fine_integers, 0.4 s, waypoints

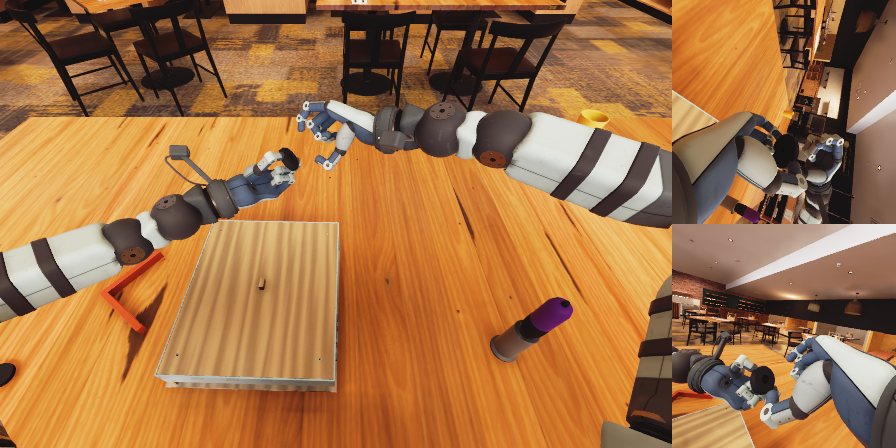R 523 47 285, -14 78 -61, 77 47 43, 31, tips 12 10 91, 13 69 92, 5 37 62, -8 34 55. L 522 70 268, 12 -80 59, -63 40 66, 23, tips 14 -15 90, 14 -63 91, 5 -38 53, -8 -36 47. Base. Head 0 50. Camera 132 0 563, 64 0 -77, 0 -100 0
52266,4677,28482,-9774,-22432,-10115,3084,1226,952,9075,1271,6925,9155,492,3666,6195,-823,3386,5512,52150,7037,26772,9315,-2156,6896,2252,1357,-1526,9042,1356,-6310,9087,505,-3766,5291,-840,-3634,4659,0,0,0,-7,8718

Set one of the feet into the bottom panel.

52183,4994,28377,-9768,-22450,-10105,3117,1219,927,9056,1269,6940,9158,493,3668,6223,-821,3386,5522,52254,6339,27037,9170,-1879,6956,796,1339,-1923,8958,1448,-5891,8979,506,-3768,5283,-836,-3573,4701,-13,-51,5,-6,8721
